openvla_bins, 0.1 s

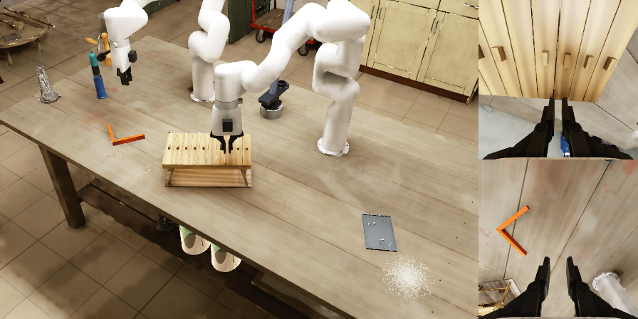R -463 -336 1803, 0 76 65, 19 -64 74, 24. L -42 -48 1511, 0 86 52, 100 -4 7, 10. Camera 1126, 0 -76 -65

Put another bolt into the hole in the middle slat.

128 128 128 128 128 128 70 140 136 118 134 124 125 29
